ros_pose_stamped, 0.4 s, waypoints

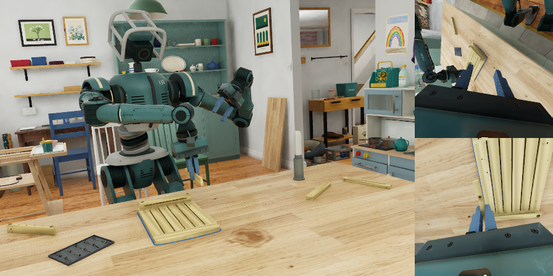R 573 -105 132, 0 11 -99, -24 -96 -10, 7. L 377 171 294, 0 -70 -71, 0 71 -70, 47. Base. Camera 1559 -754 447, -80 58 -16, 59 80 -8
right_pose: {position: {x: 0.5731, y: -0.1050, z: 0.1319}, orientation: {x: -0.991, y: 0.122, z: 0.007, w: 0.054}}
right_gripper: {position: 0.0069}
left_pose: {position: {x: 0.3765, y: 0.1709, z: 0.2938}, orientation: {x: -0.002, y: 0.925, z: -0.381, w: 0.001}}
left_gripper: {position: 0.0473}
base: {forward: 0.0000, left: 0.0000, turn_left: 0.000}

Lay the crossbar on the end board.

right_pose: {position: {x: 0.5997, y: -0.1248, z: 0.0714}, orientation: {x: -0.990, y: 0.139, z: -0.003, w: -0.001}}
right_gripper: {position: 0.0000}
left_pose: {position: {x: 0.3766, y: 0.1709, z: 0.2939}, orientation: {x: -0.001, y: 0.924, z: -0.382, w: 0.001}}
base: {forward: -0.0001, left: -0.0001, turn_left: 0.000}
